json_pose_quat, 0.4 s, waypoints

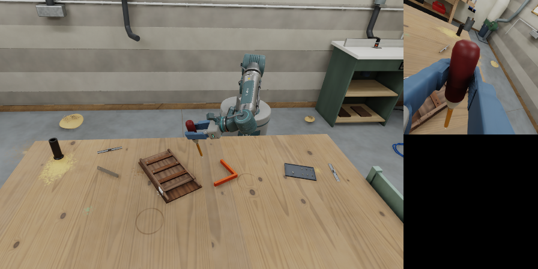R 590 -414 1032, -42 -83 -37, -90 35 24, 32. Base. Camera 1542 -480 1654, -82 10 -56, 10 99 3
{"arm": {"position": [0.590, -0.414, 1.032], "rotation": [0.512, 0.520, -0.644, 0.229], "gripper": 0.032}, "base": [0.000, 0.000, 0.000]}

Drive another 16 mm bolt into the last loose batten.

{"arm": {"position": [0.573, -0.441, 0.996], "rotation": [0.560, 0.384, -0.671, 0.299], "gripper": 0.022}}
